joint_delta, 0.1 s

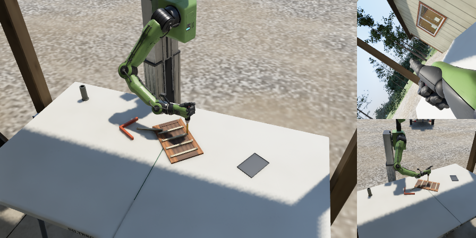R joints -25 40 91 40 127, 418 -282 205, 46 88 12, 88 -47 7, 0, tips 65 95 80, 23 34 63, 5 31 58, -11 30 58. Torso joints 761. Base. Camera 1180 -1316 1197, -50 57 -65, 76 65 -1

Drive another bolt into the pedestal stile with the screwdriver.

R505494489508503500t499501500i499504497m500505498r500503495 B500500500
